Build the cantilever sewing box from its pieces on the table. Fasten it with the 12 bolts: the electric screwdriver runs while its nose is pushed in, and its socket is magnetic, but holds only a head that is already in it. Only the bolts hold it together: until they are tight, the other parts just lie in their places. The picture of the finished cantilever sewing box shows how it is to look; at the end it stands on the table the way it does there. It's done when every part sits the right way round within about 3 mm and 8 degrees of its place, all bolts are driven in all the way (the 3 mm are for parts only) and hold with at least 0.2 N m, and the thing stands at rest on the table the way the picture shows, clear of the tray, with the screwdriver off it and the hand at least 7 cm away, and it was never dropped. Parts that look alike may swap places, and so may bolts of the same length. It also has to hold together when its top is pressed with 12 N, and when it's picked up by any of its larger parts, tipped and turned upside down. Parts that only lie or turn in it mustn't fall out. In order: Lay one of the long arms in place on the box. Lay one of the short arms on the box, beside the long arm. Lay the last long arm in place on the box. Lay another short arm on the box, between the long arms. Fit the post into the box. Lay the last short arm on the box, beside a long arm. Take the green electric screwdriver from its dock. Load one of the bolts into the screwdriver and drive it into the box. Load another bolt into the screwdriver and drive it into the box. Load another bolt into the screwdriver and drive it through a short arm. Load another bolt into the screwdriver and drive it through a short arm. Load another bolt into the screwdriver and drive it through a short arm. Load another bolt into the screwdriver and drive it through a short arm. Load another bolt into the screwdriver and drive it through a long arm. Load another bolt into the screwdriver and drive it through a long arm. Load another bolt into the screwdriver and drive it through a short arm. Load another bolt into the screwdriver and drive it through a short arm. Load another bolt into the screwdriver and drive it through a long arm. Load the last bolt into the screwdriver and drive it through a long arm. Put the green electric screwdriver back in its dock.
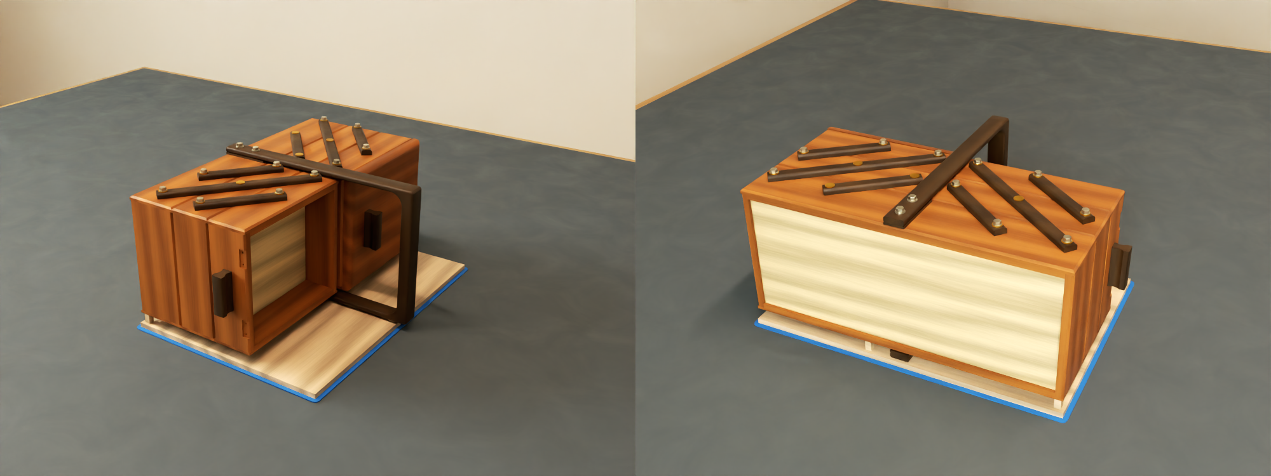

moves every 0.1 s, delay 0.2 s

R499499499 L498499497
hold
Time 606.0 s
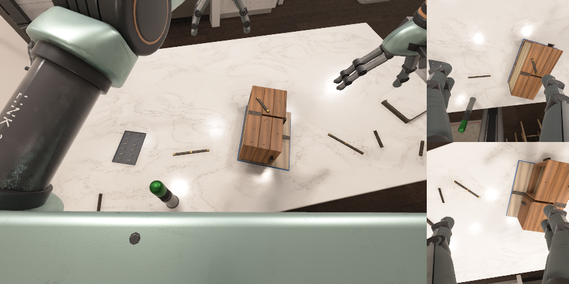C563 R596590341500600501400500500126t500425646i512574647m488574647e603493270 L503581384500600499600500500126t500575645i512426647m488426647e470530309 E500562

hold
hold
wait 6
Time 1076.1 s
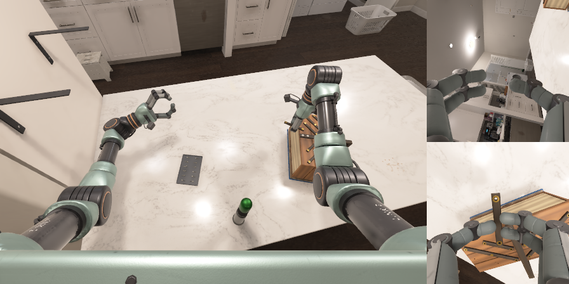C557 R582650367499600501547500588005t500489629i512511630m488511630e575611289 L459630383584482550519598503030t500524629i512477630m488477630e420617280 E500556

R532501467498479499500
R528498469499479499500
R525496472500478498500
R520494476501478499500
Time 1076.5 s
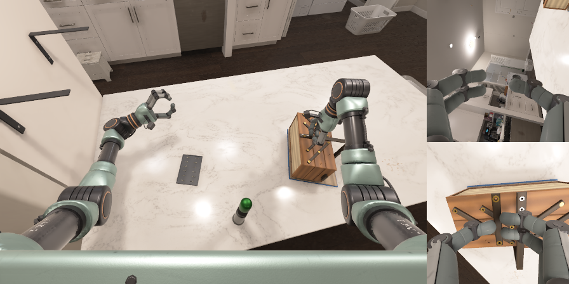C557 R597652355500600498516502599005t500489629i512511630m488511630e589613278 L458630383585482550519598503030t500524629i512477630m488477630e420617280 E500556

R515494480502479500500
R512495485502479500500
R510495488503479501500
R508496490504479502500
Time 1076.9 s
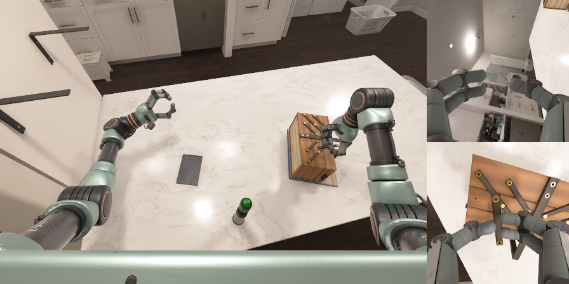C557 R606650345502600501484500599005t500489629i512511630m488511630e601613267 L458630384585482550519598503030t500524629i512477630m488477630e420617281 E500556

R504499491504480502500
R501503493504481502500
R499509494504483502500
R498517496503488502500
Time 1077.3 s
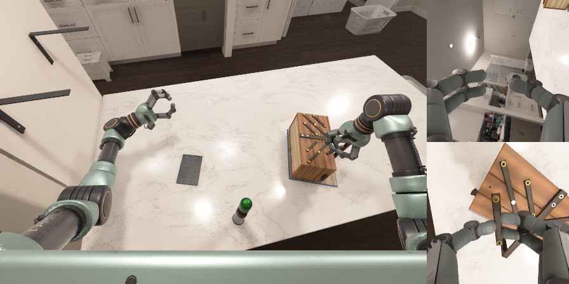C557 R609650341499600506453494588005t500489629i512510630m488511630e609609259 L458630384585482550519598503030t500524629i512477630m488477630e420617281 E500556

R498522498502493501500
R498521499
R499517498501499500500
R499508498
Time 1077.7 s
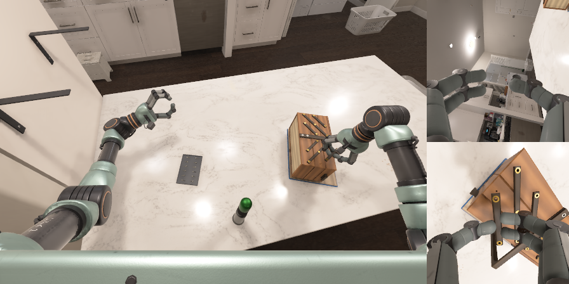C556 R609656340495599510438489578005t500489629i512510630m488511630e611610255 L458630384584482550519598503030t500524629i512477630m488477630e420617281 E500556

hold
hold
hold
hold
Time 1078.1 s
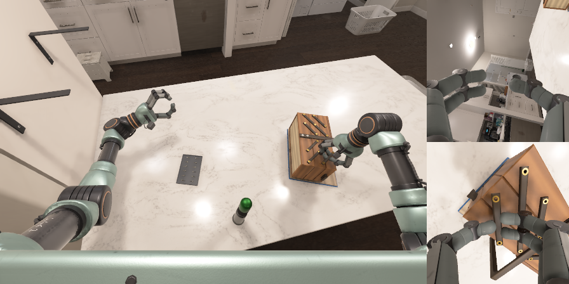C556 R608661340495599511437489577005t500489629i512510630m488511630e609611253 L458630384584482550519598503030t500524629i512477630m488477630e420617281 E500556

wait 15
Rm500498499
hold
hold
hold
hold
hold
hold
hold
hold
hold
hold
hold
hold
hold
R499499500
R499501501
R499503502
R498503502
R498502501
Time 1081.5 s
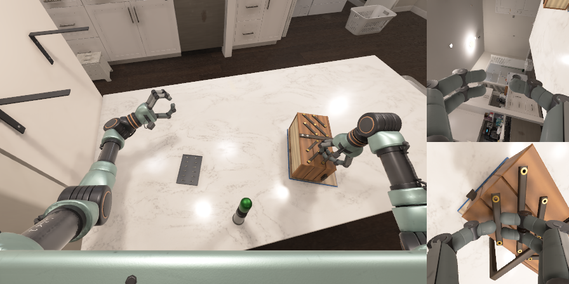C556 R608661340495599511437489577005t500489629i512510630m488511630e609611254 L458630384584482550519598503030t500524629i512477630m488477630e420617281 E500556

R499503499
R500503499
R500502499
R500501499
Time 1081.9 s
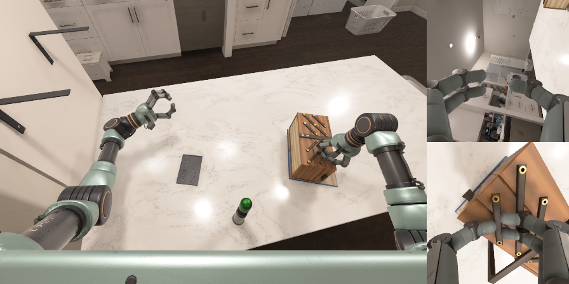C557 R608663341495599511437489577005t500489629i512510630m488511630e607612255 L458630384584482550519598503030t500524629i512477630m488477630e420617281 E500556

hold
R500501498
R500501498
R500502498
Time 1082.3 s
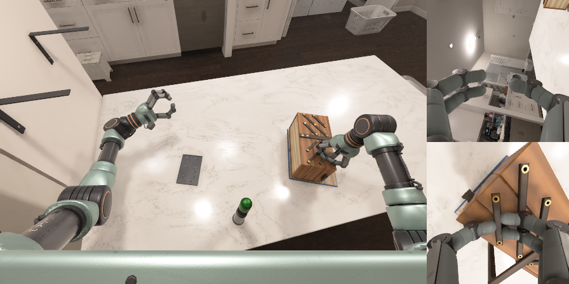C557 R608664341495599511437489577005t500489629i512510630m488511630e607613255 L458630384584482550519598503030t500524629i512477630m488477630e420617281 E500556

R500502499
R500499499
R500498499
Ri500498500
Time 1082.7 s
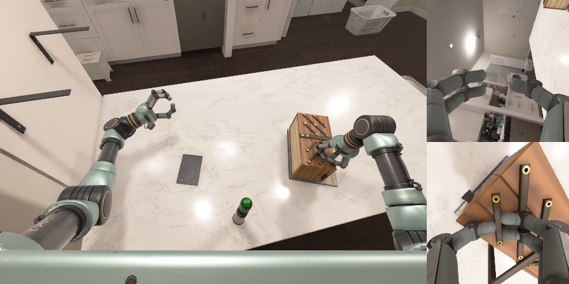C556 R608665341495599511437488577005t500489628i512511630m488511630e607613255 L459630384584482550519598503030t500524629i512477630m488477630e420617281 E500556

hold
hold
hold
hold
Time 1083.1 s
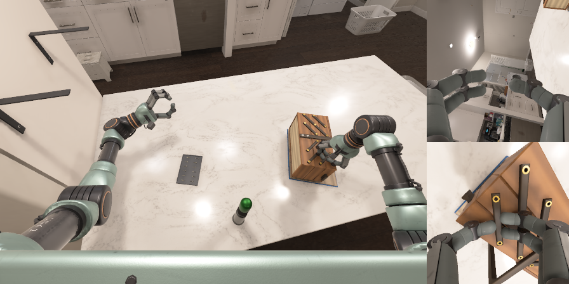C557 R608665341495599511437489577005t500489629i512510630m488511630e607613255 L458630384584482550519598503030t500524629i512477630m488477630e420617281 E500556

hold
hold
hold
hold
Ri500498499
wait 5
Rm500498500
hold
hold
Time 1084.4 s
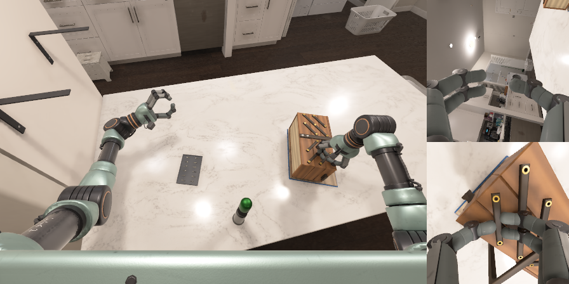C557 R608665341495599511437489577005t500489629i512510630m488511630e607613255 L458630384584482550519598503030t500524629i512477630m488477630e420617281 E500556

Rm500498499
hold
hold
hold
hold
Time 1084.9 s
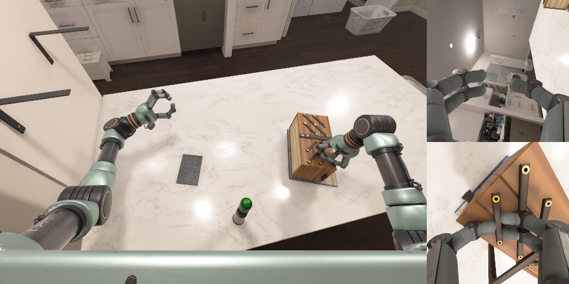C557 R608665341495599511437489577005t500489629i512510630m488511631e607613255 L458630384584482550519598503030t500524629i512477630m488477630e420617281 E500556

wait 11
Rt500502500
Rt500501500i500499500m500499500
R500500498t500499500i500501500m500501500
Rt500498500i500502500m500502500
Rt500496500i500504500m500504500
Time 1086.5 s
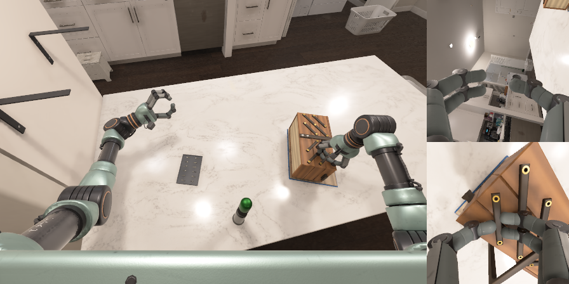C557 R608665341495599511437489577005t500489629i512510630m488511631e607613255 L458630384584482550519598503030t500524629i512477630m488477630e420617281 E500556

Rt500496500
hold
Rt500497501
hold
